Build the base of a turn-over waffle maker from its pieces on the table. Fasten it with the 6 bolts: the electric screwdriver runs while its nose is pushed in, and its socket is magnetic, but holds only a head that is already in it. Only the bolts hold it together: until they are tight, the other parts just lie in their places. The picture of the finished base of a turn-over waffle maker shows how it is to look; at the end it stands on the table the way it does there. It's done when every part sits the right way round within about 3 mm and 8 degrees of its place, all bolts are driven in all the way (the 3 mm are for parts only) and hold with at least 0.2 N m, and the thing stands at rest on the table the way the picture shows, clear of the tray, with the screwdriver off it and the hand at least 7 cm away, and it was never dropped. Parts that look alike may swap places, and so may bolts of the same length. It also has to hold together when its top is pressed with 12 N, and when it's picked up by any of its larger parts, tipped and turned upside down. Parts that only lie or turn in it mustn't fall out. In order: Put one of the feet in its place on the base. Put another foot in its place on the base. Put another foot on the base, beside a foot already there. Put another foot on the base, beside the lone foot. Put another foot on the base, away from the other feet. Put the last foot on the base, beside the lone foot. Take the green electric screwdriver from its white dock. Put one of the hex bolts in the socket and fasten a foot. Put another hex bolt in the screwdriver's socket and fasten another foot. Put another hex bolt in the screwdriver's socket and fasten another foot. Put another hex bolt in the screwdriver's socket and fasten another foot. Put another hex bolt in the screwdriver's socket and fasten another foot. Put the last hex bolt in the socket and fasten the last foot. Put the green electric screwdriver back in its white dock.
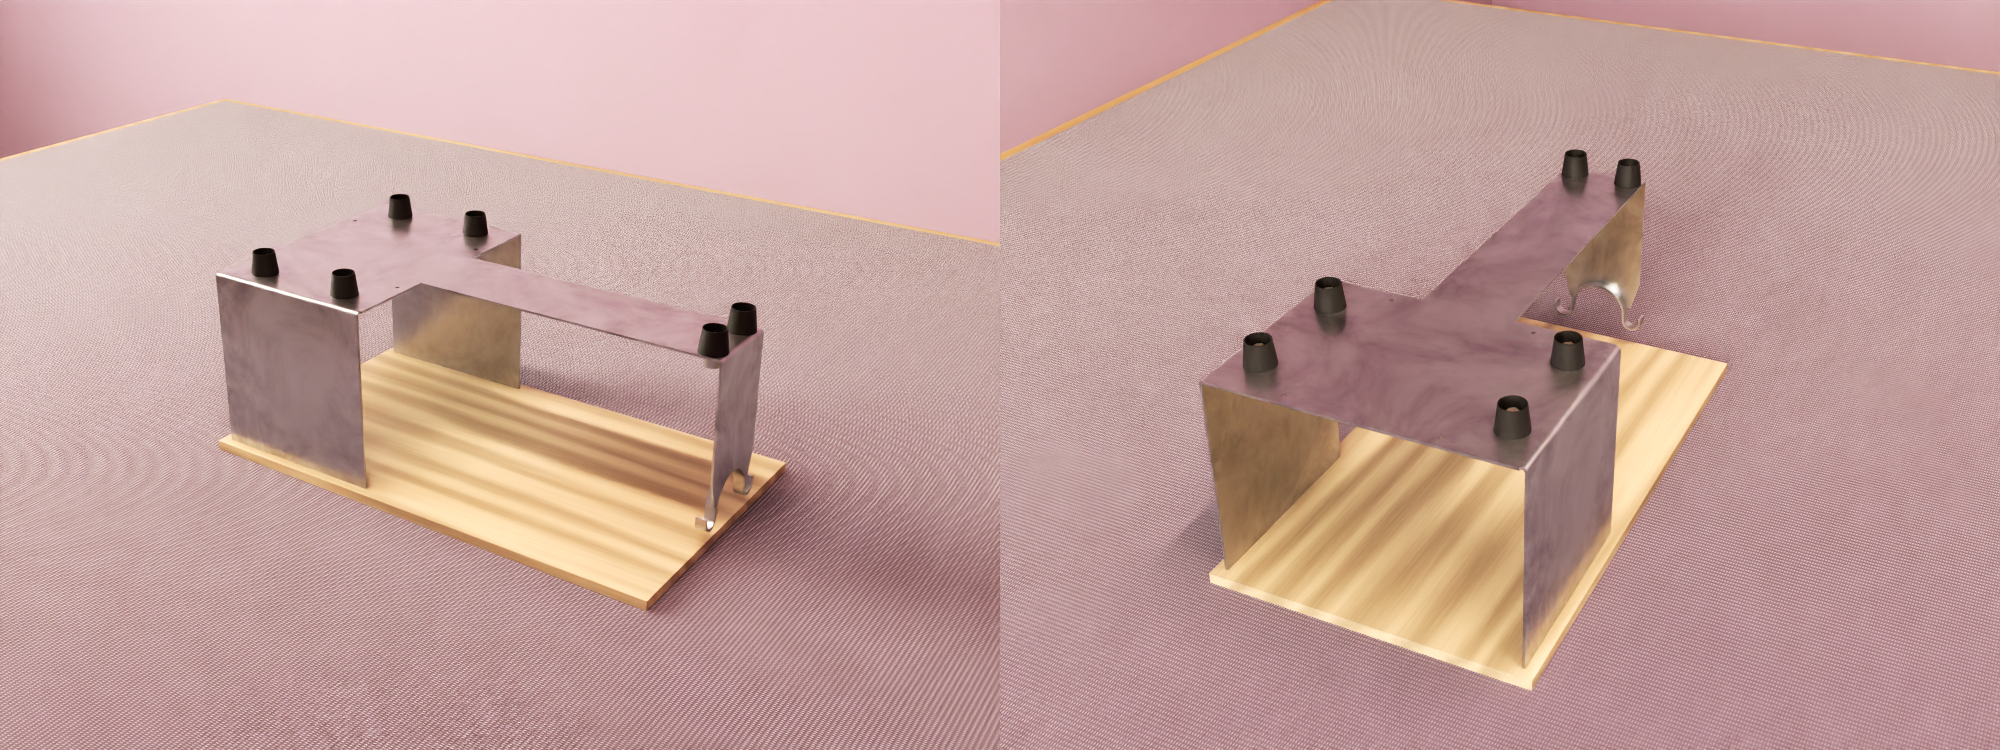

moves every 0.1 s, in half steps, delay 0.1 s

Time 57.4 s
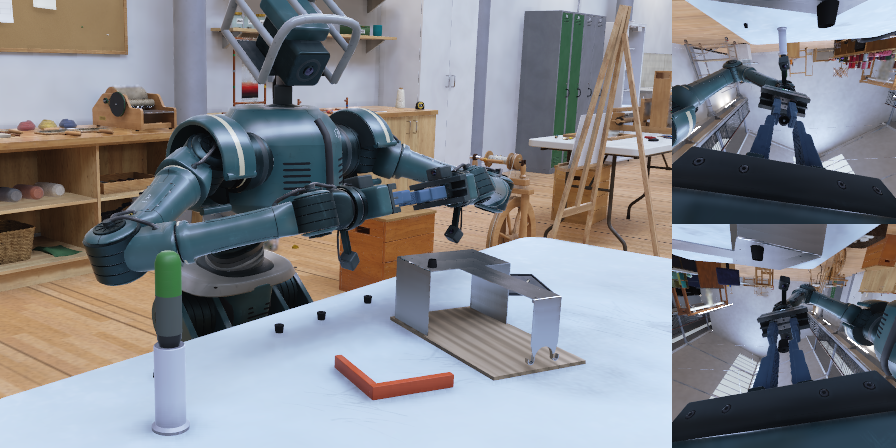C511 R529558586567503574429533562015e419572549 L531557592435495424574473439027e589571704

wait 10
L497502495
L492502491
L491500489
L493500489
L494500492
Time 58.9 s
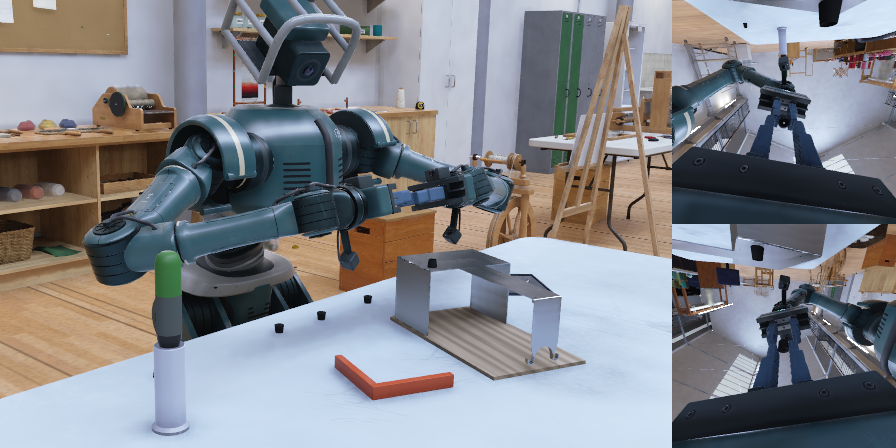C511 R529558586567503574429533562015e419572549 L530557590435495424574473439027e589570702

L496500494
hold
L501500498
L503500499498500499483
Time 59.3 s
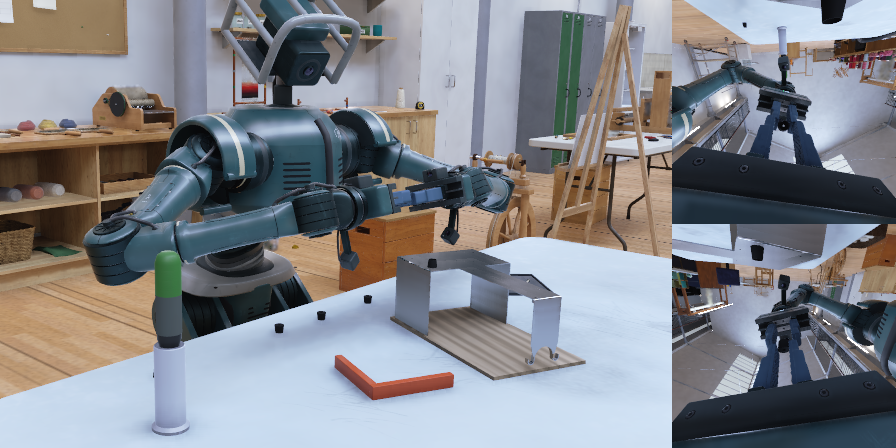C511 R529558586567503574429533562015e419572549 L529557589435495424574473439027e589570701

hold
L500500500500500500500
hold
hold
